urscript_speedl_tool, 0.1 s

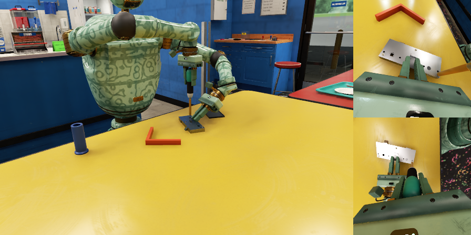R 54 236 1088, 0 100 0, -65 0 76, 34. L 73 380 1014, -71 61 -34, -43 0 90, 12. Base. Camera 411, -1 35 94, 100 3 0

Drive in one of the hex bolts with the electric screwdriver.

speedl(in_tool([0.000, 0.003, -0.019, 0.00, 0.00, 0.00]), a=5) # right
rq_move(198) # right
speedl(in_tool([0.000, 0.000, 0.000, 0.00, 0.00, 0.00]), a=5) # left
rq_move(226) # left
set_base([0.000, 0.000, 0.00])
